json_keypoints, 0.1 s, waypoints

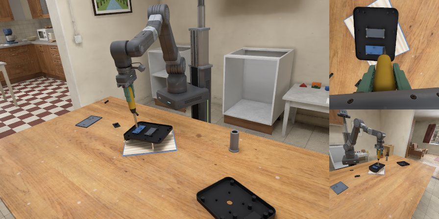R 557 348 263, -7 -3 -100, 76 65 -7, 34. Base. Camera 930 1305 630, -46 -79 -40, -85 53 -8
{"arm": {"points": [564.8, 351.1, 383.1, 536.6, 330.3, 265.3, 577.1, 365.2, 261.6]}, "base": [0.0, 0.0, 0.000]}

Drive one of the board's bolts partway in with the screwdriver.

{"arm": {"points": [564.8, 349.4, 375.8, 549.2, 339.5, 256.8, 564.3, 352.5, 255.4]}, "base": [0.2, -0.8, 0.000]}
